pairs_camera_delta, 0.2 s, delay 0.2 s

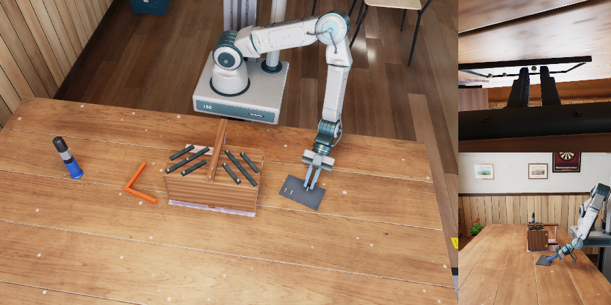R 291 119 1365, -34 94 0, 91 33 -24, 13. Base. Camera 1937, 0 -60 -80

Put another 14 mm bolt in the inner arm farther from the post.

position x=+0 y=+1 z=+1 rotation rx=+0.3 ry=+0.1 rz=+0.0 grip=-13 | base forward=+0 left=+0 turn_left=+0.0
